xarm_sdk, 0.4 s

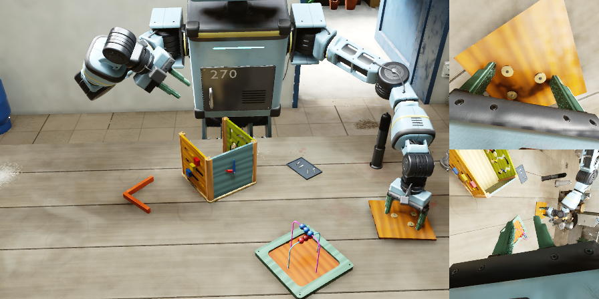R 461 -174 465, -24 67 -70, -23 66 71, 34. L 541 504 28, 0 0 -100, -73 -69 0, 95. Base. Camera 1605 -61 1049, -82 0 -57, 2 100 -2
right.set_servo_cartesian([461.5, -173.6, 465.3, 134.8, -0.1, -160.5])
right.set_gripper_position(259)
left.set_servo_cartesian([541.4, 504.4, 27.7, -180.0, -0.1, -46.5])
left.set_gripper_position(738)
base.move(0.0, 0.0, 0.0)

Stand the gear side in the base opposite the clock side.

right.set_servo_cartesian([461.8, -173.3, 465.3, 134.8, -0.1, -160.5])
left.set_servo_cartesian([541.6, 504.5, 25.9, -180.0, -0.2, -46.5])
left.set_gripper_position(429)
